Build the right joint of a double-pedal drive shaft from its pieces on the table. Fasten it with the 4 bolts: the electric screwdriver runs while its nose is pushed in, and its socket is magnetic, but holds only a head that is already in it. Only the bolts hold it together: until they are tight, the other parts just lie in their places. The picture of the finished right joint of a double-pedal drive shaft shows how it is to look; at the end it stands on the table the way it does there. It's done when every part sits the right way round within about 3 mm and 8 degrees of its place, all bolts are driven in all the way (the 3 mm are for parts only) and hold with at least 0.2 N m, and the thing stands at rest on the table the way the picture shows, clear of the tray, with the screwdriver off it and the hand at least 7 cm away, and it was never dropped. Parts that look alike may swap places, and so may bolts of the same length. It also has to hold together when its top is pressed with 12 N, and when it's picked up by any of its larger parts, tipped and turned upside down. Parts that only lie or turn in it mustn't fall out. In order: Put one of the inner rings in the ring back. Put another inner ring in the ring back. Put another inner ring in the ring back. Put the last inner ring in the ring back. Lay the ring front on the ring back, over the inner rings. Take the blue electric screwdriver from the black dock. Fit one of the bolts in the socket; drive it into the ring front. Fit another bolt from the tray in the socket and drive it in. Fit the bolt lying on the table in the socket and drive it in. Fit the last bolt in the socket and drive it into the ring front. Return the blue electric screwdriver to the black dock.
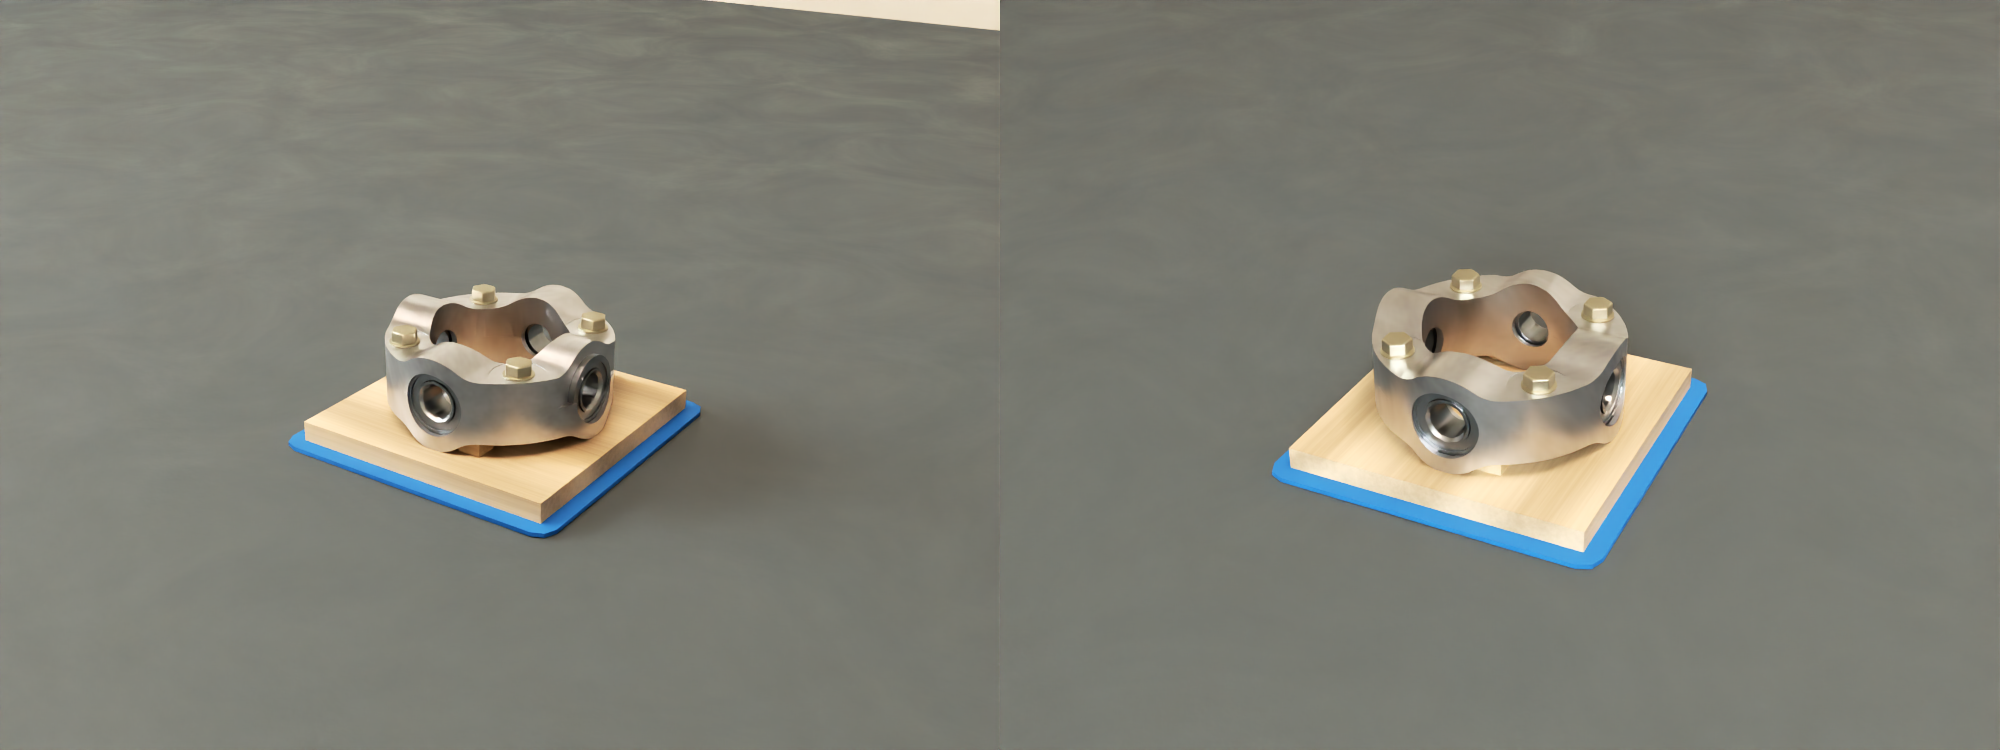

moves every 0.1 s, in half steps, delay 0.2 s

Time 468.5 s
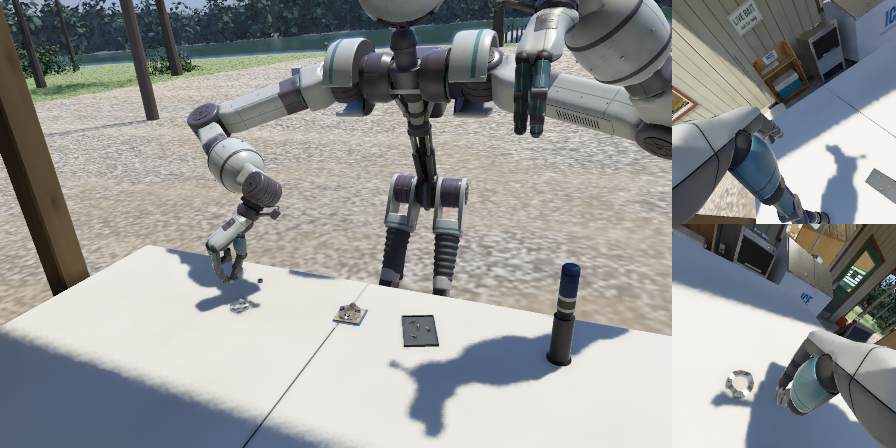C523 R417651529494600497412493452000t522547652i524570654m509556578e389571639 L577541452501600500545499589119t521514652i530370654m506370654e672562496

R565492421500480500500e512526421
R574496428500480500500
R579498436500482500500e517524425
R584500443498482498500
R589498448498480498500e522522430
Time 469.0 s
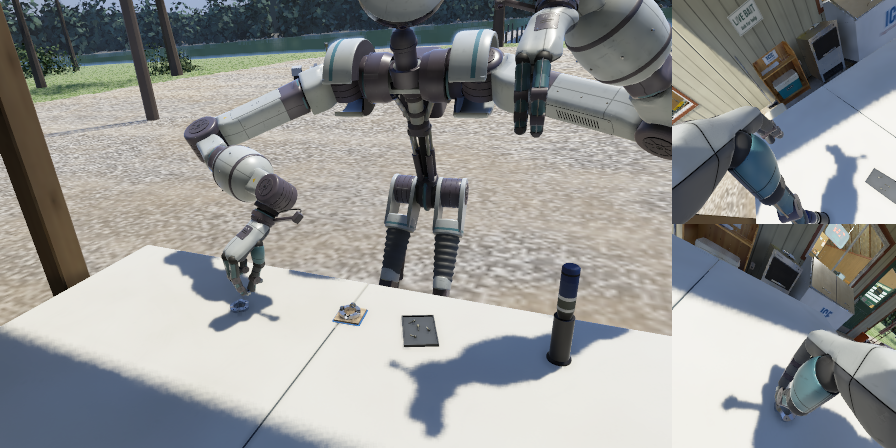C523 R432648509495600496421493439000t522547652i524570654m509556578e391577622 L577541452501600500545499589119t521514652i530370654m506370654e672562496

R595500457500480498500
R598502465500482500500e528522431
R601506473500482500500
R605508482500482498500e532526441
R604512492500480498500
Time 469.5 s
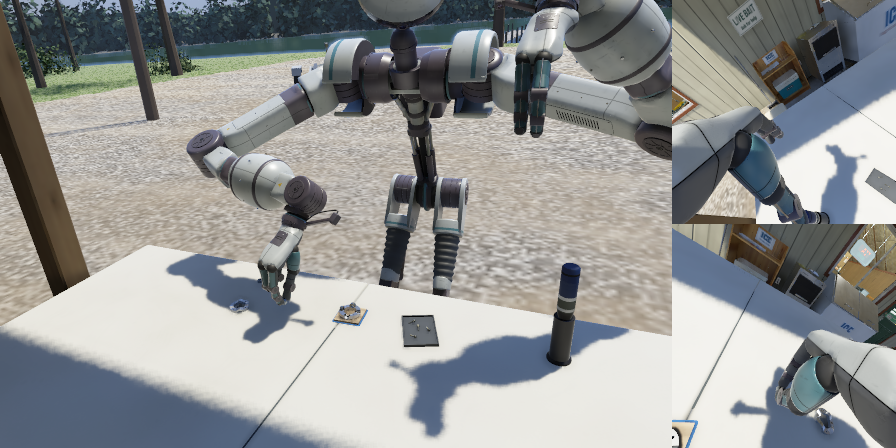C523 R457648496496600495433494426000t522547652i524570654m509556578e398584603 L577541452501600500545499589119t521514652i530370654m506370654e672562496

R599512497500480500500e531524451
R589514499500482500500
R579516500500486498500
R557522502500492498500e524520474
R531528501
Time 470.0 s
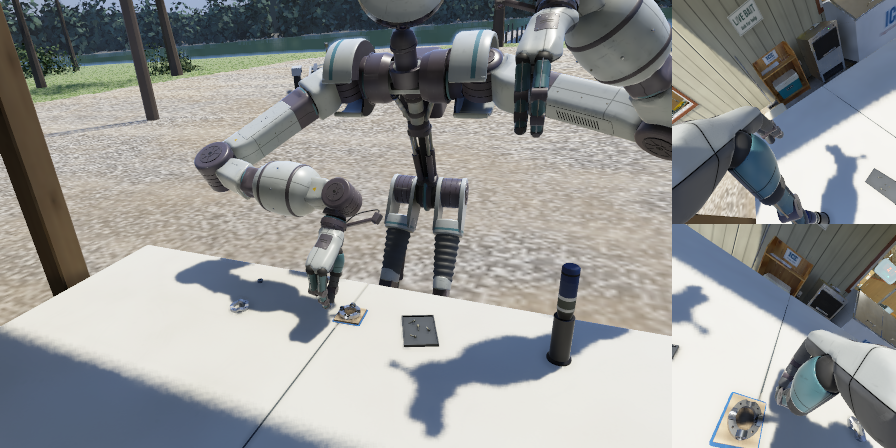C523 R486652494497600495448494415000t522547652i524570654m509556578e408592587 L577541452501600500545499589119t521514652i530370654m506370654e672562496

R512520500
hold
R500500498
hold
R500502500
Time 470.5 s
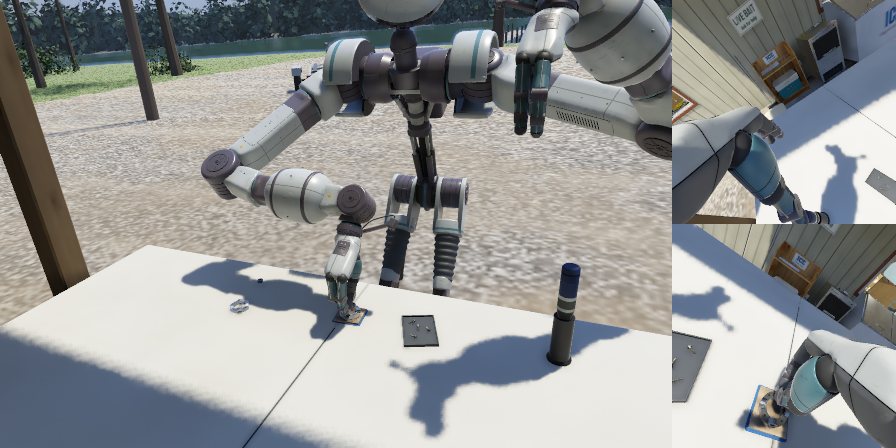C523 R492656494498600495450494414000t522547652i524570654m509556578e411595585 L577541452501600500545499589119t521514652i530370654m506370654e672562496

hold
hold
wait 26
R500504502498500502500
R500508502494498503500
R500510502
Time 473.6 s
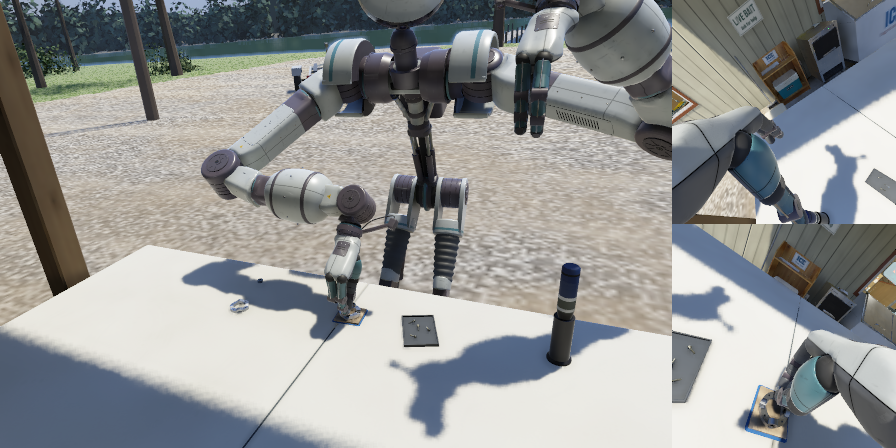C523 R492656494498600495450494414000t522547652i524570654m509556578e411595585 L577541452501600500545499589119t521514652i530370654m506370654e672562496

R498508502498500500500
R498506502
R500506502i501493498
R500504502
R503502504
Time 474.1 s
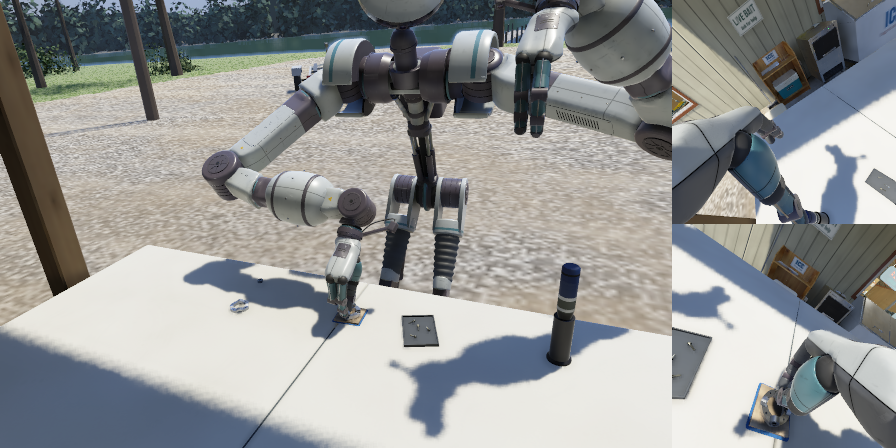C523 R492658494496600492450491414000t522547652i524570654m509556578e411596586 L577541452501600500545499589119t521514652i530370654m506370654e672562496

R503502504
R501502504
R500502502
R502504502t501505499
R502504500
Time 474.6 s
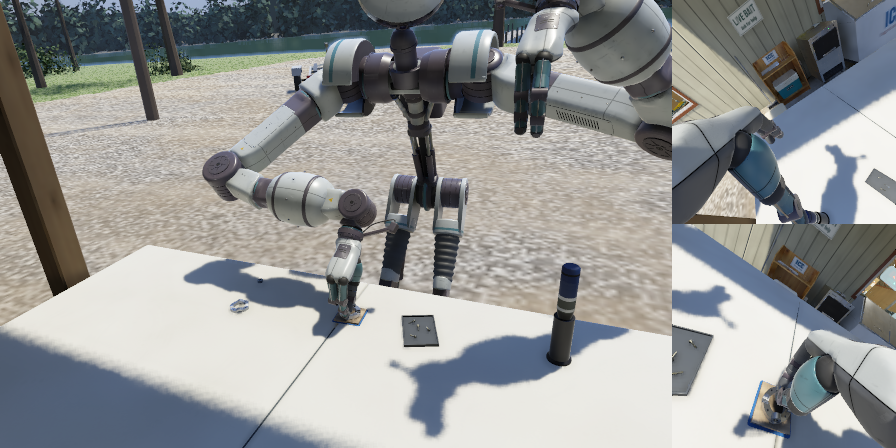C523 R492659495496600492450491414000t522547652i524570654m509556578e411597587 L577541452501600500545499589119t521514652i530370654m506370654e672562496

R500504500
hold
hold
hold
hold
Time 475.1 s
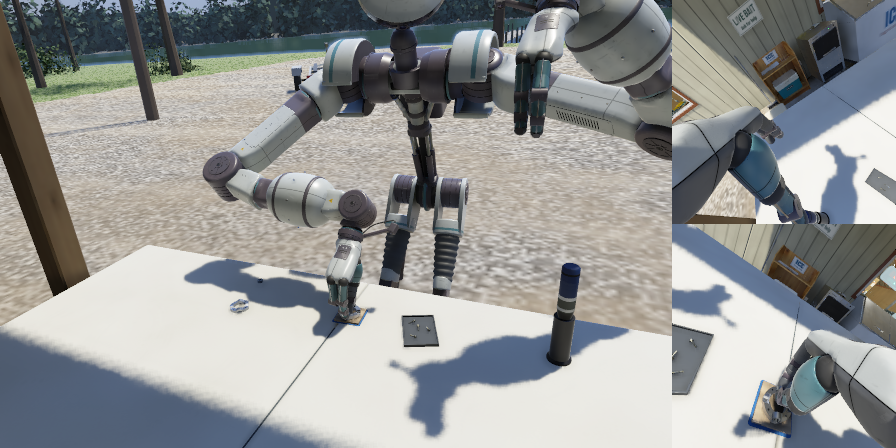C523 R492660495496600492450491414000t522547653i524570654m509556578e411597587 L577541452501600500545499589119t521514652i530370654m506370654e672562496

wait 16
Rt501503499i501496499
R500502500t500501500i500499500
Rt500499500i500501500
hold
Rt500499500i500501500
Rt500499500
R497502496506500497500
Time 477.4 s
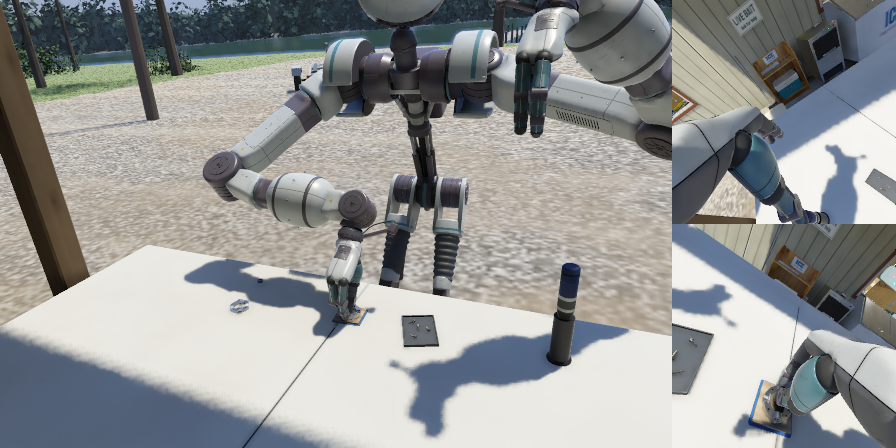C523 R492660495496600492450491414000t522546653i524572655m509556578e411597587 L577541452501600500545499589119t521514652i530370654m506370654e672562496

R497506492521500491500i500500499e498484486
R497508492525500488500
R499506496515500492500
R502506502t500499500i500499501m500498515
Rt500499500
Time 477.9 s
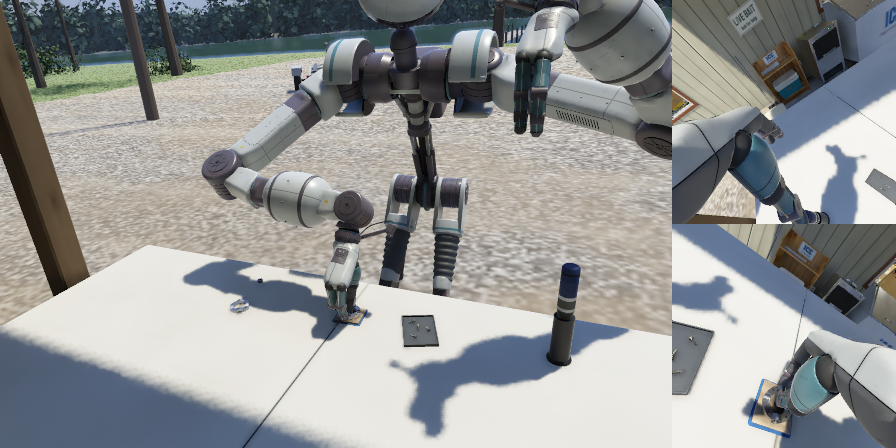C523 R492661494502600503450503413000t521544653i524572654m509556578e411595585 L577541452501600500545500589119t521514652i530370654m506370654e672562496

R501504504i500498501
Rt501500500i500499499m500501503
R500504502
R500504500i500500499
Rt500497500i499503500
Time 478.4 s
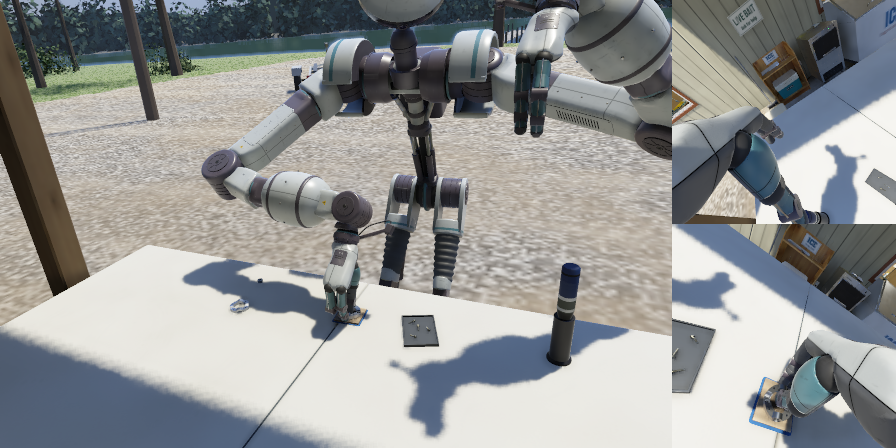C523 R492661495503600505450506414000t521544653i524572655m509554593e411595585 L577541452501600500545499589119t521514652i530370654m506370654e672562496

Rt500493500i499507500
Rt500491501i499507501
Rt500491501i499505500
Rt500492501
Rt500493501
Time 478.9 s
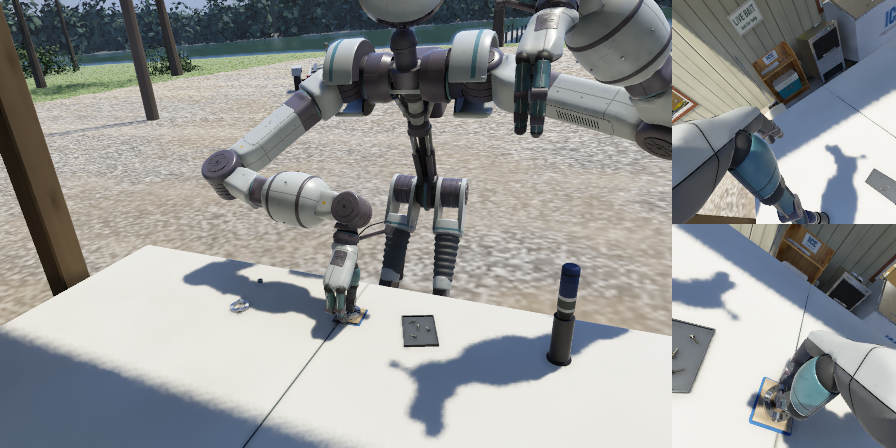C523 R492662495503600505450506414006t521540652i523578655m509554593e411595585 L577541452501600500545499589119t521514652i530370654m506370654e672562496

R500492502t500494501
R499470504
R491454505t500499500e486476500
R481452509t500503500
R479464507t500504500
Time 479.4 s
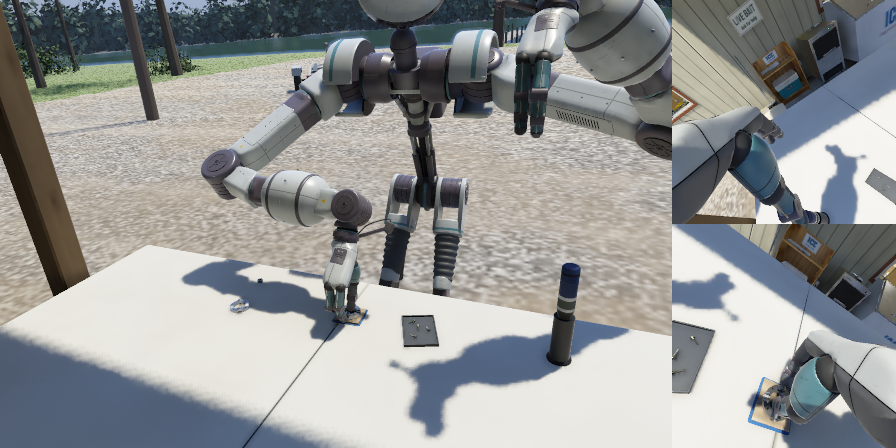C523 R492659495503600505450506414014t521533653i523579655m509554593e411594585 L577541452501600500545499589119t521514652i530370654m506370654e672562496

R488484504
hold
R500500500
hold
hold
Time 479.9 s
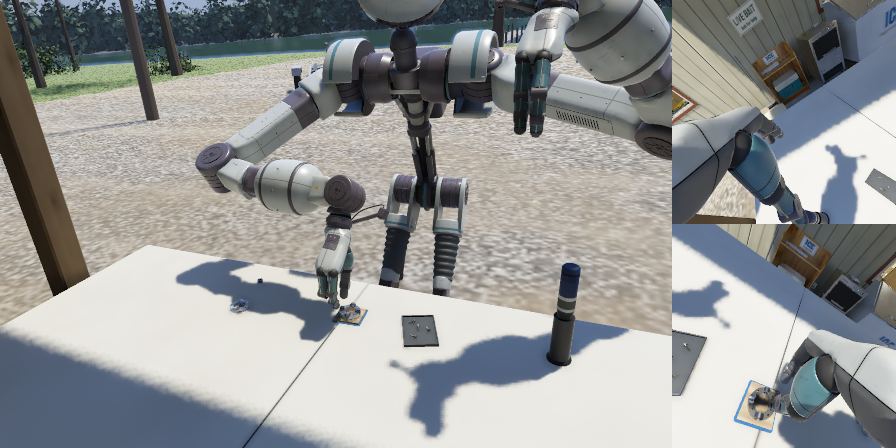C523 R488652496503600505450506414010t521536653i523579655m509554593e407590587 L577541452501600500545499589119t521514652i530370654m506370654e672562496

hold
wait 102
Rt500497500i500504501
Rt499485502i498518503
Rt500469502i498534502
Rt501462500i499537498
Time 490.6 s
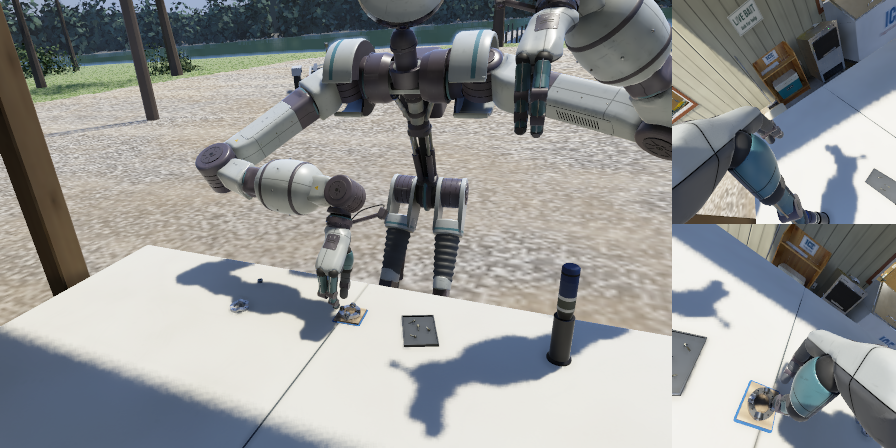C523 R488651496503600505450506414013t521535653i523582655m509554593e407590587 L577541452501600500545499589119t521514652i530370654m506370654e672562496

Rt501465497i500532495
Rt500477496
hold
Rt500496499
hold
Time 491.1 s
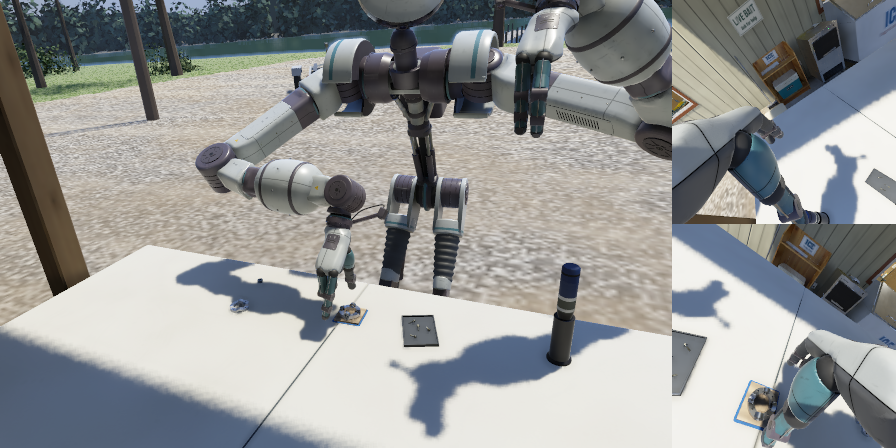C523 R488651496503600505450506414083t521488652i521629653m509554593e407590587 L577541452501600500545499589119t521514652i530370654m506370654e672562496

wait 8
Rt500503501i500499501
R491484493500494498500t500506501i500496501
R482462485497486496500t500509501i500493502
R471438480497478496500t500510500i500491501e466448519
R465422481497472494500t500510500i500489501
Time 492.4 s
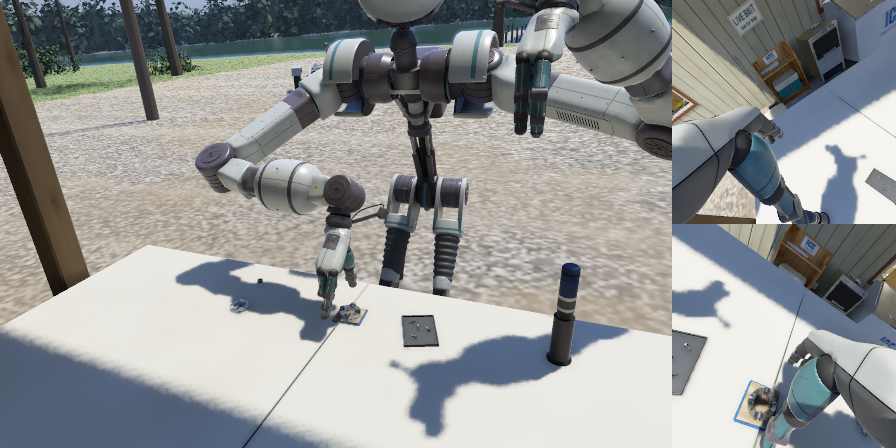C523 R488650496503600505452506413082t522489653i521628653m509554593e406589587 L577541452501600500545499589119t521514652i530370654m506370654e672562496

R456410478497468492500t500511500i500489500
R452410479497466490500t500511500i500490500e458430547
R439418485497464490500t500510500i500490500
R426432493496462488500t500510495i500490495
R412454505498462488500t501511487i501489489
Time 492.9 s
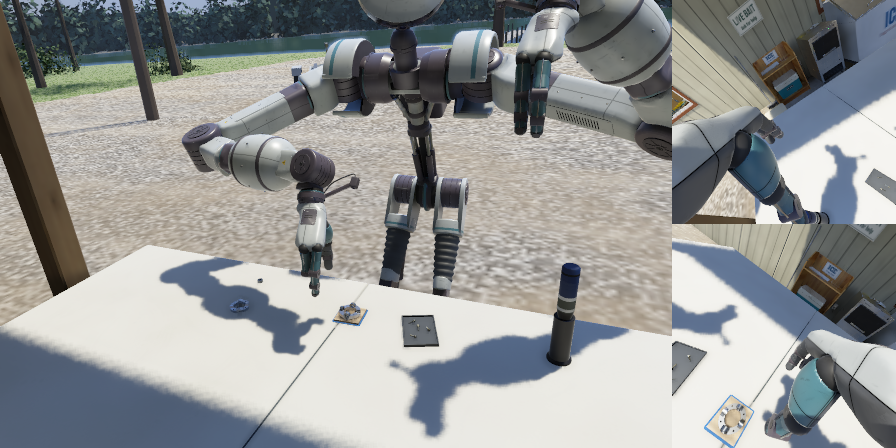C523 R477628490508600504480505402055t522507653i522610655m509554593e395570598 L577541452501600500545499589119t521514652i530370654m506370654e672562496

R399472515498464488500t502510484i502490484
R396488532499466490500t502506487i503491486e474466593
R400500545499466490500t501506491i502491491
R408502558500466490500t500508496i501491497
R415500567502466490500t500510498i501494499
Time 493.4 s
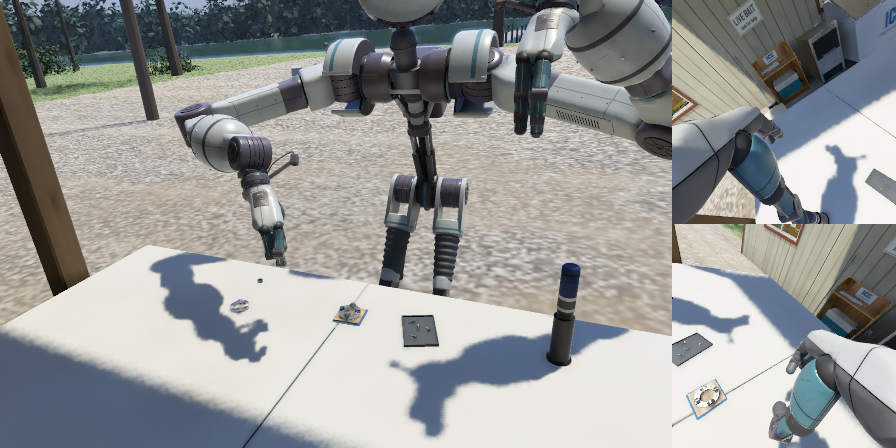C523 R455619493513599506511504401032t524522638i524593639m509554593e388561617 L577541452500600500545499589119t521514652i530370654m506370654e672562496

R427502578504466489500t500508499i501495500
R436506582504464489500t500506500i500495500e498486569
R448522585505462491500t500501500i500496500
R460540581505462491500
R473564577507460491500t500501500
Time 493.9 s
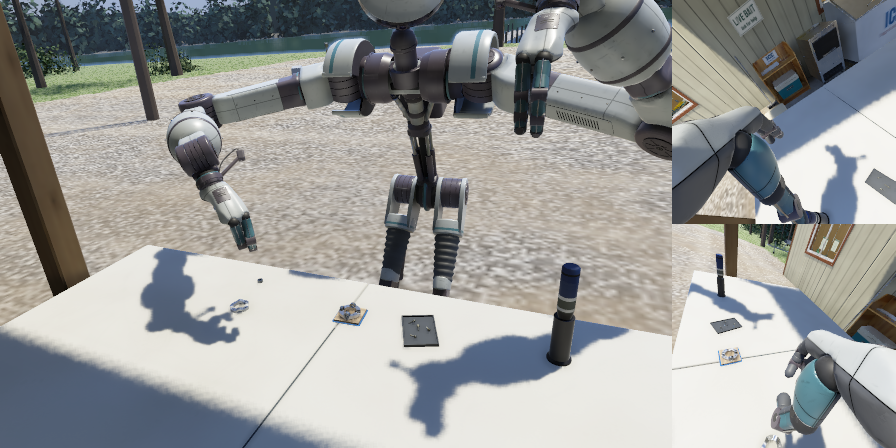C523 R434619512519597512542503409015t524533633i526583635m509554593e386557638 L577541452500600500545499589119t521514652i530370654m506370654e672562496

R480576568509460491500t500499499i500499499
R488588556509462493500t500502499i500497499m500500498
R495594547509464493500t501504498i501495498m500499496e504532475
R500594542509462493500
R502590542509462493500t500501501i500503501m500500502
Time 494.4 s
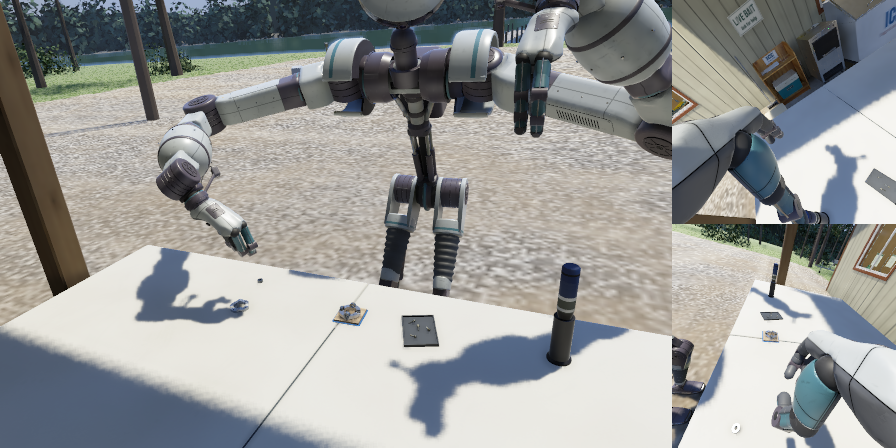C523 R427638533520595524574501432012t524534633i526579635m509554592e387563643 L577541452501600500545499589119t521514652i530370654m506370654e672562496

R504582540507468495500
R504570538506478497500
R503552532502488500500e503512495
R506536525t500499500
R504518514
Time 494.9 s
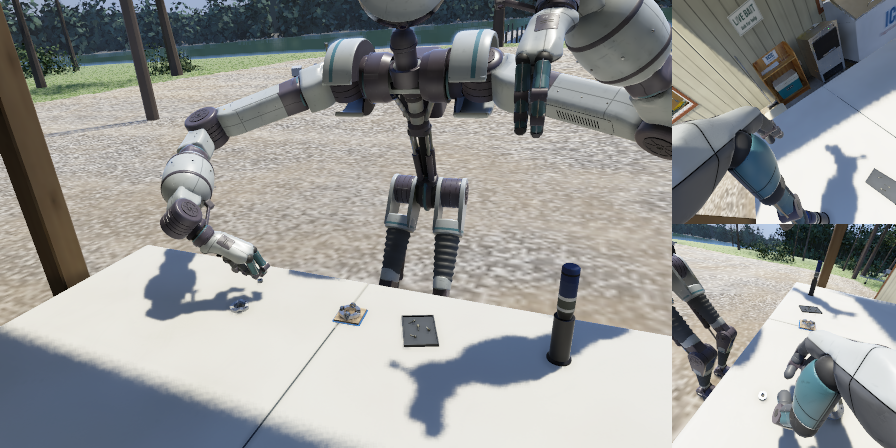C523 R427659544517593534589500455011t524536633i526581635m509554593e389571638 L577541452501600500545499589119t521514652i530370654m506370654e672562496

R503508506
hold
hold
hold
hold
hold
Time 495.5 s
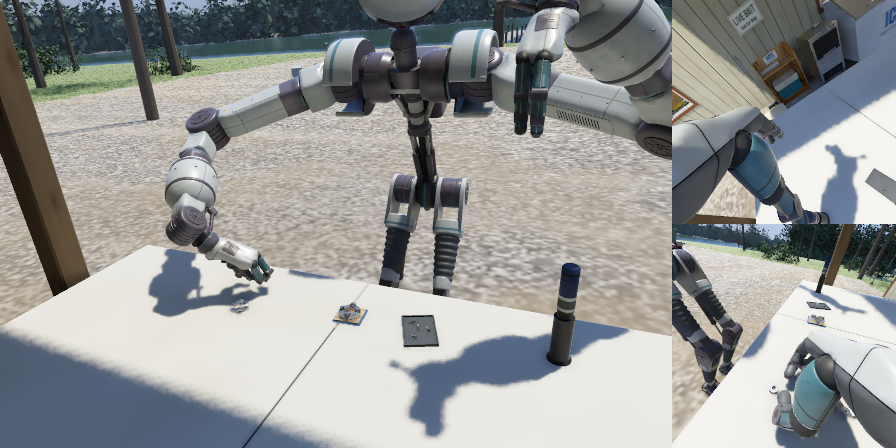C523 R428663546516593534590500455011t524536633i526581635m509554593e389571639 L577541452501600500545499589119t521514652i530370654m506370654e672562496

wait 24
R505504507
R511512521
R512516527
R507518519
R503518510
R502514502
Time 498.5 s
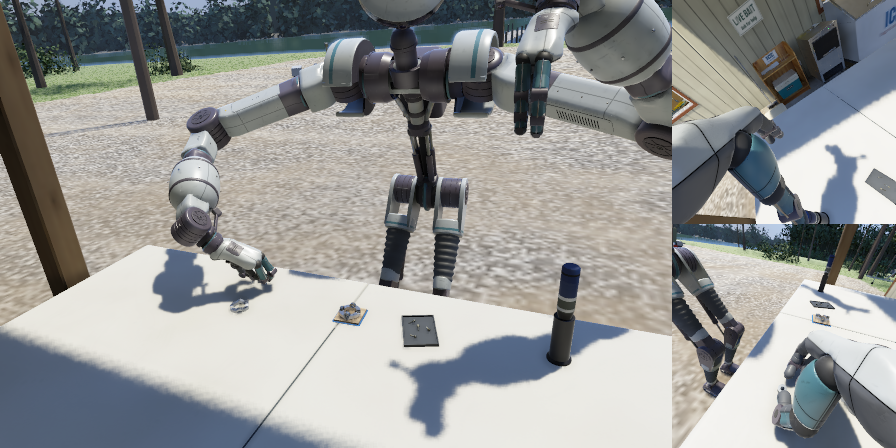C523 R430666550516593534590501456011t524536633i526581635m509554593e389572642 L577541452501600500545499589119t521514652i530370654m506370654e672562496

R500508498
R500504500
hold
Rt499502500i500498500
R500502500t500501500
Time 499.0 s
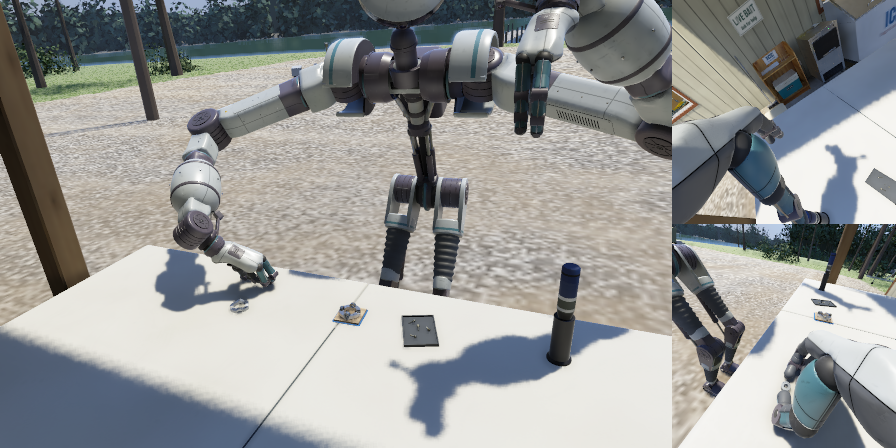C523 R430668551516593534590500455011t525536633i526581635m509554593e389573641 L577541452501600500545499589119t521514652i530370654m506370654e672562496

Rt500503499i500497499m500500497
Rt500506498i500495498m500499496
Rt500504499i500497499
Rt500504499i500497499m500500496
Rt500503499i500497499m500500496
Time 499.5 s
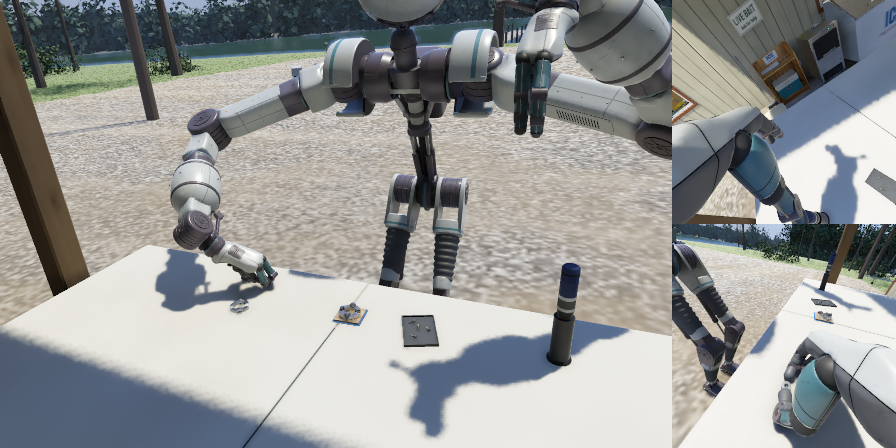C523 R430668551516593534590500455005t525540632i527576634m509554590e389573641 L577541452501600500545499589119t521514652i530370654m506370654e672562496

Rt500503499m500500496
Rt500503500i500497500m500500496
Rm500500496
Rt500503500
Rt501504499i501496498m500501497
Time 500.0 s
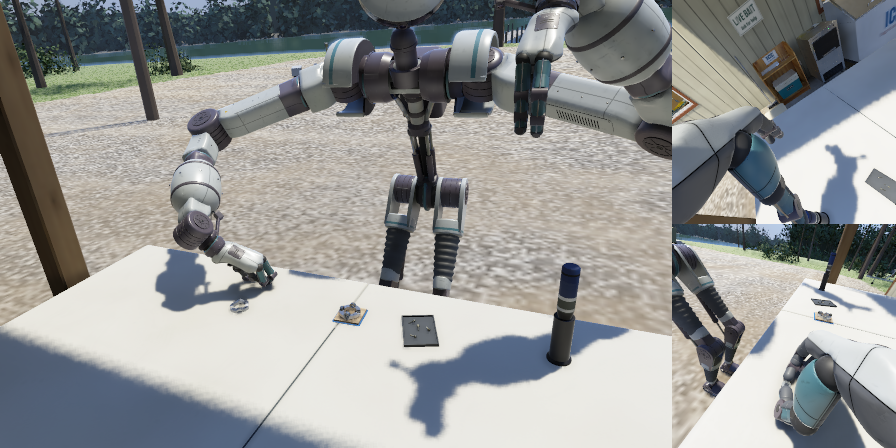C523 R430668551516593534590500455001t525543632i527574634m509554583e389573641 L577541452501600500545499589119t521514652i530370654m506370654e672562496

Rt501505499i501495498
Rt500505499m500501498
Rm500501498
hold
hold
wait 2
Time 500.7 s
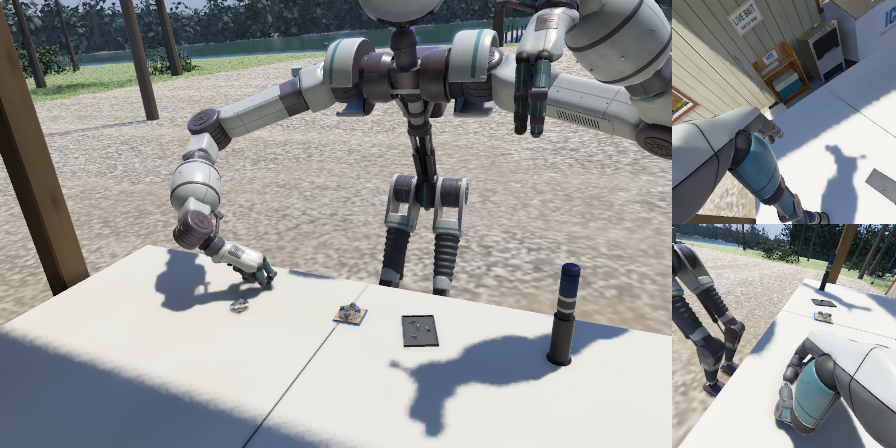C523 R430668551516593534590500455001t524543632i527574634m509556579e389573641 L577541452501600500545499589119t521514652i530370654m506370654e672562496

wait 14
R500500500
R500496500
R500492502489500506500
R501488506470500515500t501505498i501494498
R503486508455500523500
R503486510449500526500t501506498
R505492509447500526500
